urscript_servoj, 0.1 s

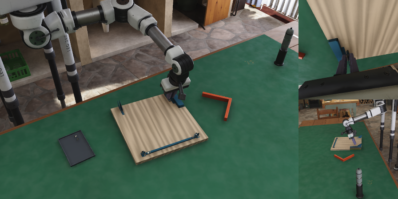R joints -79 96 107 84 86 93 10, 617 381 54, -32 9 -94, -24 -97 -1, 10. Torso joints 610. Base. Camera 1307 -289 896, -58 46 -67, 62 78 0
servoj([-1.3822, 1.6785, 1.8626, 1.4732, 1.4984, 1.6219, 0.1802])
rq_move(232)
set_torso([0.610])
set_base([0.000, 0.000, 0.0000])

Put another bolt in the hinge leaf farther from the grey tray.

servoj([-1.4922, 1.6572, 1.8093, 1.5706, 1.5184, 1.4872, 0.1573])
rq_move(231)
